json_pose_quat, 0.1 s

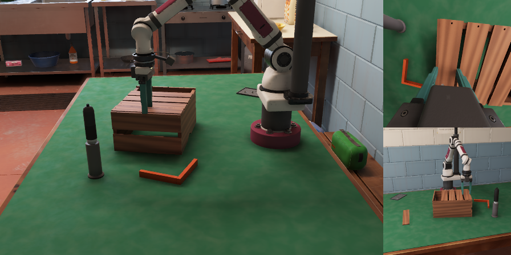R 431 49 910, 0 0 -100, -21 -98 0, 46. Camera 329 1348 1376, -3 -92 -39, -100 4 -2
{"arm": {"position": [0.431, 0.049, 0.910], "rotation": [0.000, 0.994, -0.107, 0.000], "gripper": 0.046}}

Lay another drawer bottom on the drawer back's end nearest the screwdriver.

{"arm": {"position": [0.431, 0.050, 0.910], "rotation": [0.000, 0.994, -0.107, 0.001], "gripper": 0.060}}
